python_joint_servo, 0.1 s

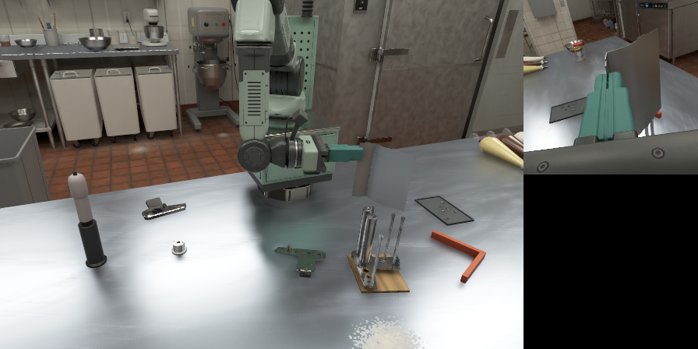R joints 35 47 3 126 75 89 7, 382 -18 283, 32 95 -1, 95 -32 0, 0. Camera 975 -466 579, -84 32 -44, 35 94 1
arm.servo_j([0.614, 0.822, 0.048, 2.198, 1.312, 1.558, 0.125])
arm.gripper.move(0.000)

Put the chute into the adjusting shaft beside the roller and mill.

arm.servo_j([0.599, 0.882, 0.065, 2.182, 1.336, 1.543, 0.088])
